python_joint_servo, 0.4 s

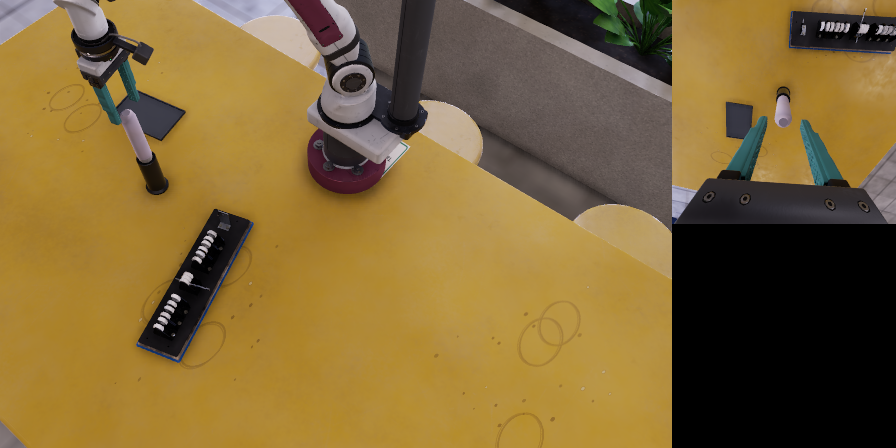R joints 42 20 89 -24 83 9, 302 -276 1014, 0 -1 -100, 97 25 0, 48. Camera 673 495 1875, -41 -32 -85, -62 79 0
arm.servo_j([0.740, 0.357, 1.549, -0.424, 1.449, 0.156])
arm.gripper.move(0.048)

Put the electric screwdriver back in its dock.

arm.servo_j([0.739, 0.357, 1.529, -0.438, 1.483, 0.143])
